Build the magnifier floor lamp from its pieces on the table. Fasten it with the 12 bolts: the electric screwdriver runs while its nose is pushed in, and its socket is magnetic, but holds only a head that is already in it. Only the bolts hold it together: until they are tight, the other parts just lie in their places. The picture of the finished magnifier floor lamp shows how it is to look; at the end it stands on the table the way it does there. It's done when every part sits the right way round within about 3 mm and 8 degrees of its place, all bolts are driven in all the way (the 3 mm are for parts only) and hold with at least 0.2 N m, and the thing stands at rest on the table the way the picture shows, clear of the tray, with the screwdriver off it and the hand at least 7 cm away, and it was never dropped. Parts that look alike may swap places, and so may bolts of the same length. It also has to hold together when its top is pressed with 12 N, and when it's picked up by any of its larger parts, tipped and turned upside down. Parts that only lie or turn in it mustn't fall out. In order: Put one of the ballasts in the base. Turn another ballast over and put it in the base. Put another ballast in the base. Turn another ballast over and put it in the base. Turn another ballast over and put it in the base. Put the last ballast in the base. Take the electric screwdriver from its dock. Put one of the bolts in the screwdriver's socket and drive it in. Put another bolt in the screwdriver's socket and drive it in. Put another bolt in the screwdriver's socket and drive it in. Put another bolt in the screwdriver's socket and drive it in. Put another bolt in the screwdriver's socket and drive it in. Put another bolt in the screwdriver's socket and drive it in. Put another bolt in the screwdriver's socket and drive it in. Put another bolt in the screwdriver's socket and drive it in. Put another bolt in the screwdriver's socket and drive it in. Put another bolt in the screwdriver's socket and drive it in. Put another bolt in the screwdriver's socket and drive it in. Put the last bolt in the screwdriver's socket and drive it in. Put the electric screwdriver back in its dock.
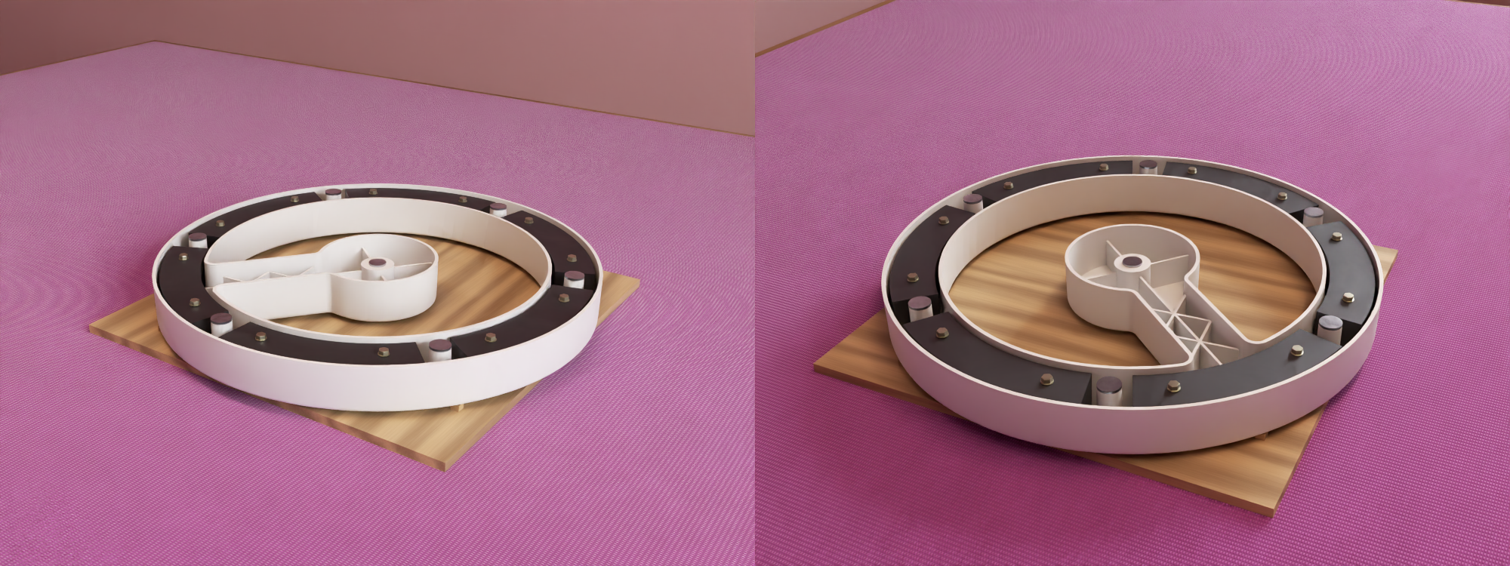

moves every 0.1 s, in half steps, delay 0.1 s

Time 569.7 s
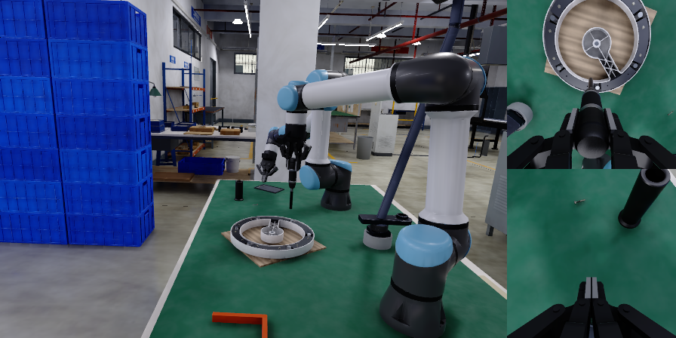C513 R517613678480584450406499535000 L538564550500600501424499565029

R484506454517448512500
R483508450519442514509
R483508448519440512500
R483508448519438512500
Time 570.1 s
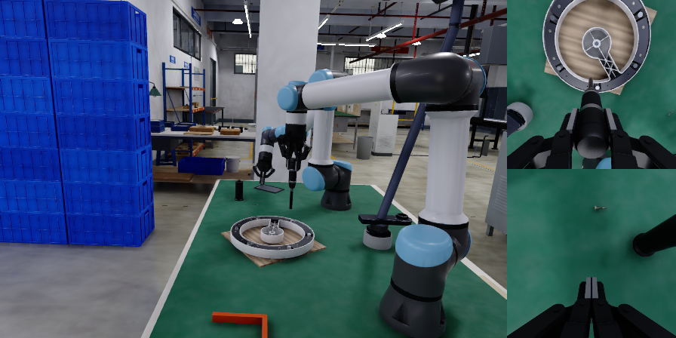C513 R513614668492589455401488495009 L538564550500600501424499566029

R483508446521438514500
R483508444521438514500
R483504444519438514500
R483502446519438514500
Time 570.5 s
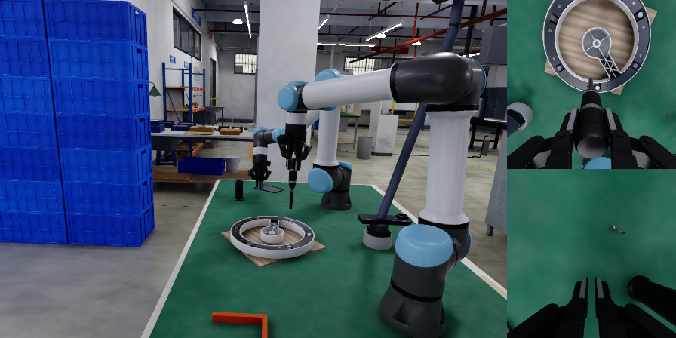C513 R509616656502595468416484448008 L538564550500600501424499565029

R483502448521440514500
R481504448519440514500
R481506446519440514500
R483510446519438514500
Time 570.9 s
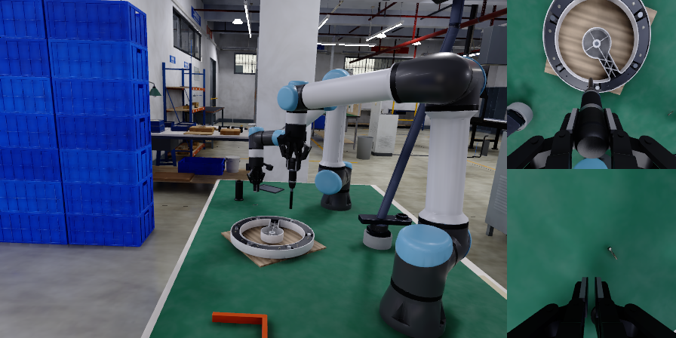C513 R505617645503599484450487414008 L538564550500600501424499565029

R485516452519442512500
R486522462517448512500
R490524475513460509500
R495524485507472507500
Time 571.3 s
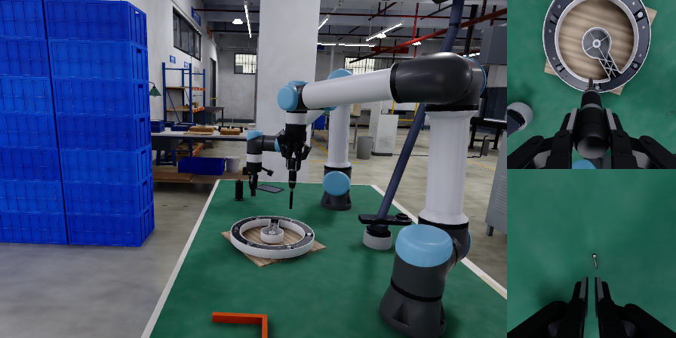C513 R502620635499600498490498401008 L538564550500600501424499566029

R499518492504486504500
R498512498502496502500
hold
hold
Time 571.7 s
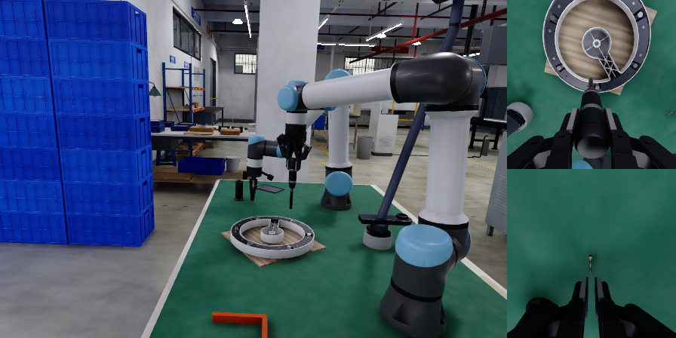C513 R501624634497600501500501400008 L538564550500600501424499565029

hold
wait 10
R502502500
R504504500500498500500
R504506500
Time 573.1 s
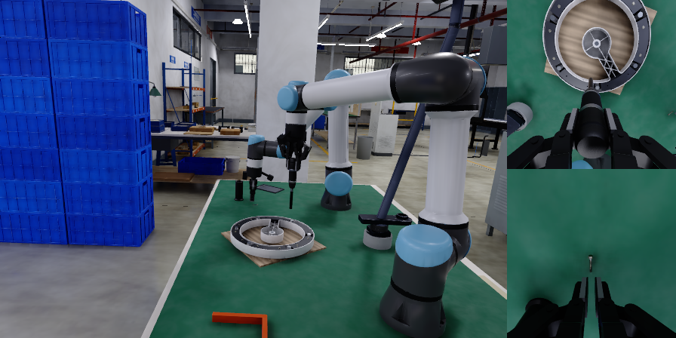C513 R502624634496600501500501400008 L538564550500600501424499565029

R506506501
R508508501498500500500
R508508501
R506510501
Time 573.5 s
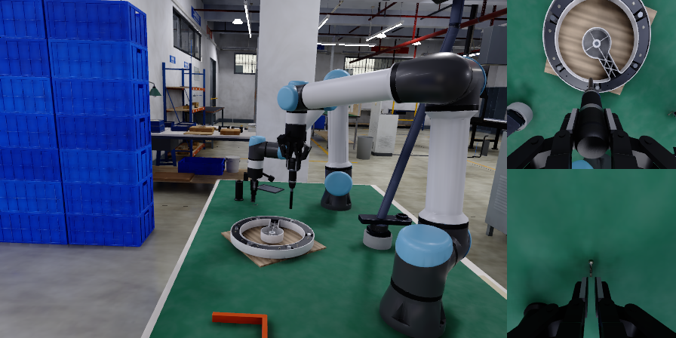C513 R503626634496600500500500400008 L538564550500600501424499565029

R506510501
R506510503
R504510500
R502510500
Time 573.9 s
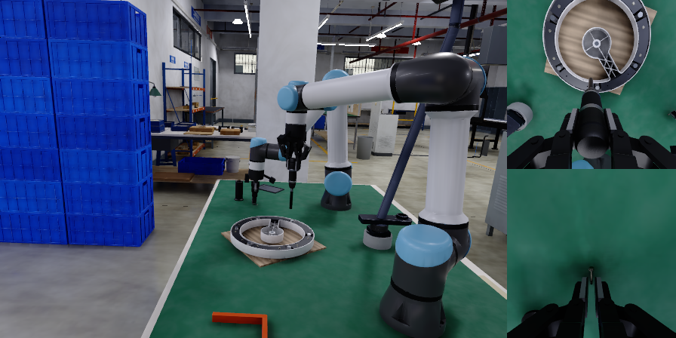C513 R504628634496600500500500400008 L538564550500600501424499565029

R500508500
R500506500
hold
hold
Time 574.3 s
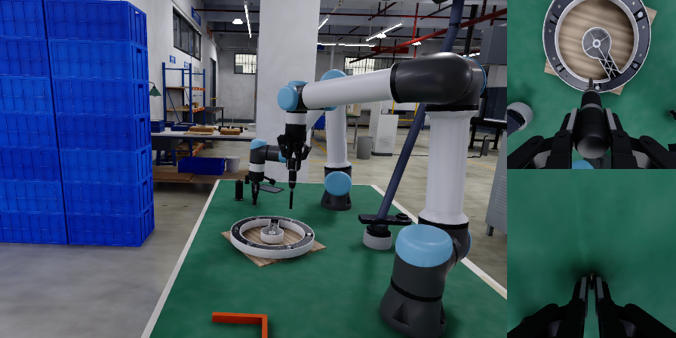C513 R504629634497600500500500400008 L538564550500600501424499565029

R500500500
R500502500
hold
hold
R500502500
hold
hold
R500500500
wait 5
R500500500500500500492
hold
hold
hold
hold
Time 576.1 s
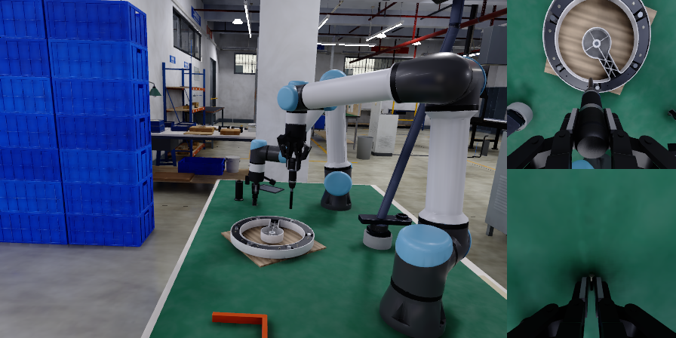C513 R504630634496600500500500400008 L538564550500600501424499565029

hold
hold
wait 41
R500498500
R500492500
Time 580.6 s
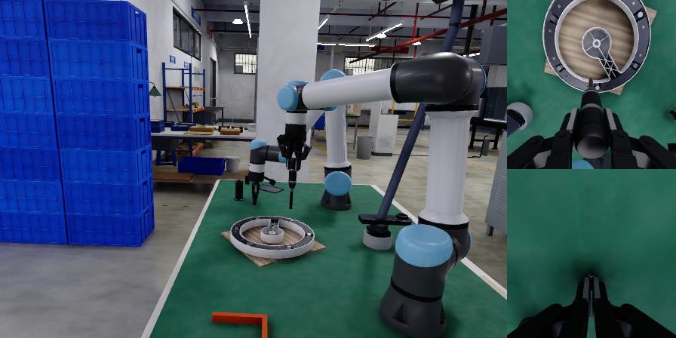C513 R504630634497600500500500400002 L538564550500600501424499565029

R502482498500500498500
R505466494497504490500
R509454489494506479500
R523448474491508467500
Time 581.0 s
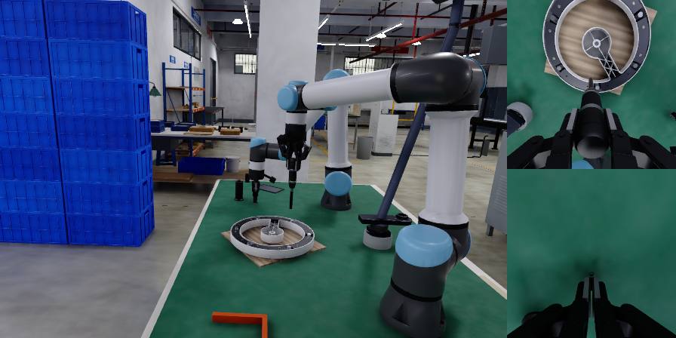C513 R505624633501600498498498400002 L538564550500600501424499565029

R538450457488510457500
R552452437487514450500
R560458423485514446500
R564462416485514444500 L500498500
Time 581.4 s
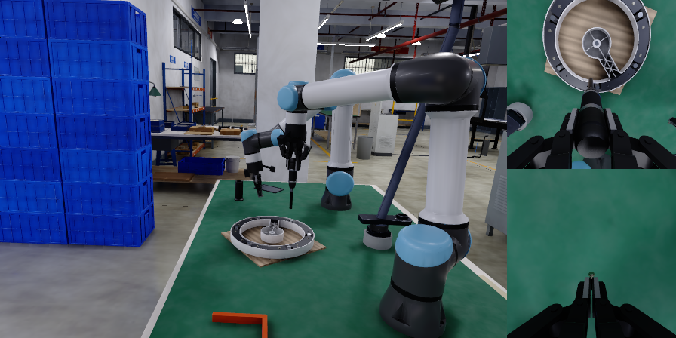C513 R514614623530595489489492401002 L538564550500600501424499566029

R567462414483514444500 L502494502
R568462416483514446500 L509484509
R569462414483514446500 L521472516
R570462416483516446500 L536454526
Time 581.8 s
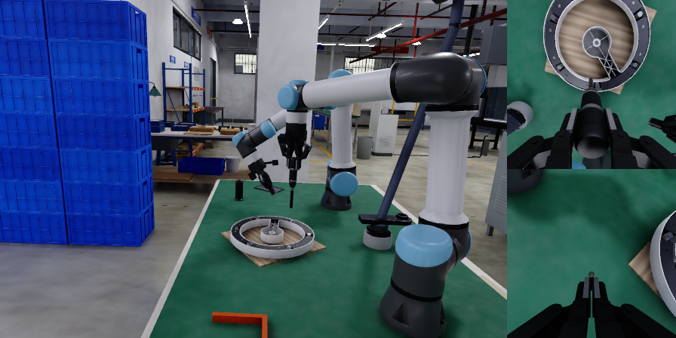C513 R528606605561575476475489404002 L539562551500600501424499565029

R572460417485516446500 L549440533
R568462416485516446500 L559426538
R562466416483514446500 L563424536
R563470414483516446500 L559432532
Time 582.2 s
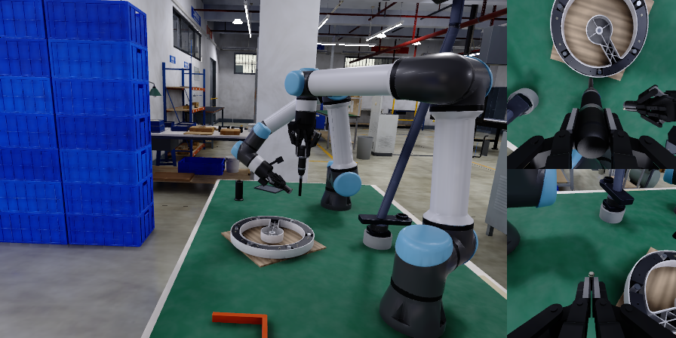C513 R542599589579549464463491407002 L548551557499600501424499565029

R562472416485516446500 L550448527
R557474425486514452500 L536472522
R546476440488512461500 L523496516
R528482460493508473500 L509510509
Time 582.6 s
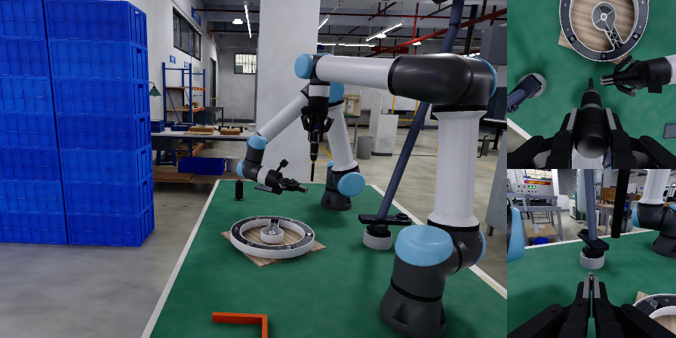C513 R556592570587510451451497413002 L560539564499600501424499566029

R514488477496506483500 L502510504
L500506500
L500502500
R500500500
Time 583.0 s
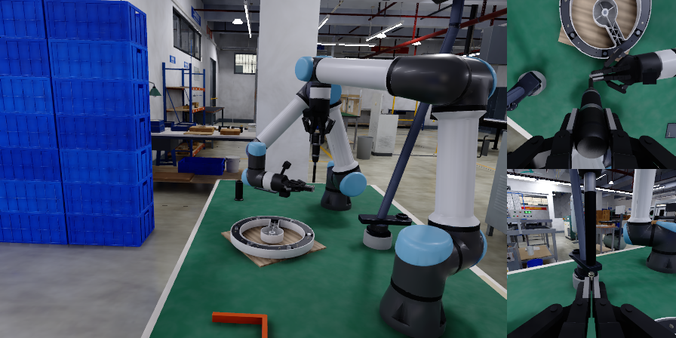C513 R559589565586500448448500414002 L561542564500600501424500565029

hold
hold
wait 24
R500500500500500500507
L500502500
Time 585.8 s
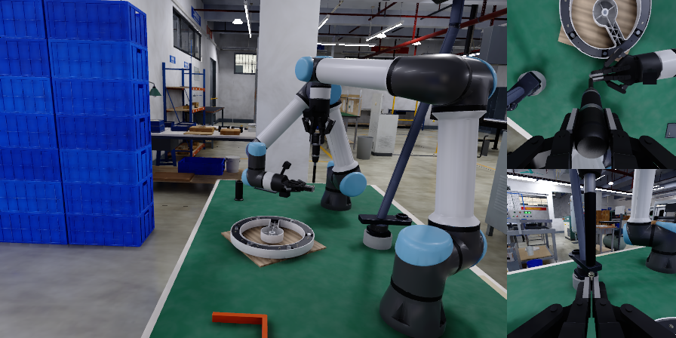C513 R559589565586500448448500414002 L561542564500600501424499565029

L498508498
L498512498
L500512500
L502512500
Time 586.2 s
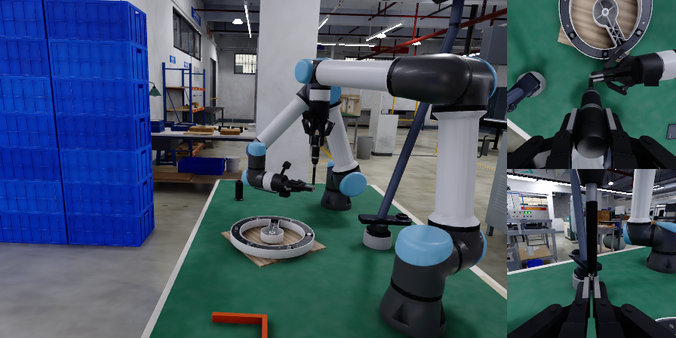C513 R559589565586500448448500414002 L561544564500600501424500565029

L500512500
L500512500
L500512500
hold
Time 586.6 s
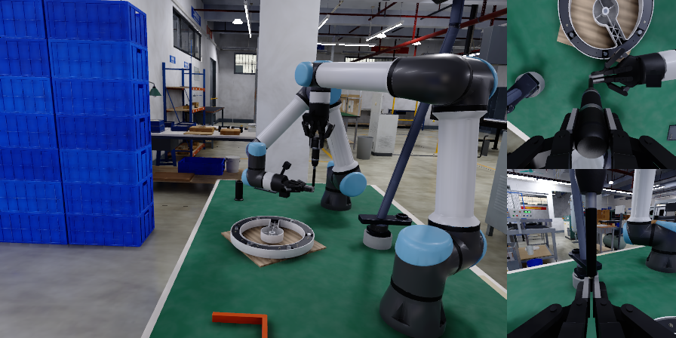C513 R559590565586501448448500414003 L561546564500600501424499565029

hold
L500502500
L500500500
L500498500
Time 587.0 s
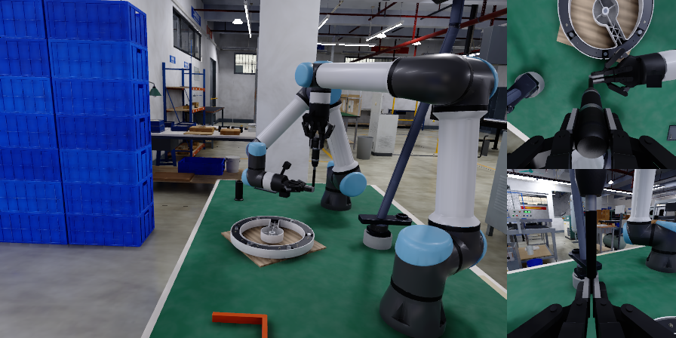C513 R559590565586500448448500414002 L561545564500600501424499565029

L500496500
hold
hold
hold
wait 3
